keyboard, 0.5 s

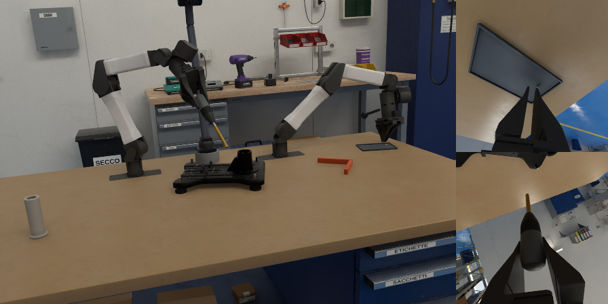R -99 208 1419, 48 48 -73, 87 -23 43, 37. L 641 460 1772, 4 96 -27, 91 7 40, 12. Camera 1251, -2 26 97, 100 6 0

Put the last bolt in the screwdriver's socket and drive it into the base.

R> x10 L> a16 r12 w4 i2 q28 j7 x4
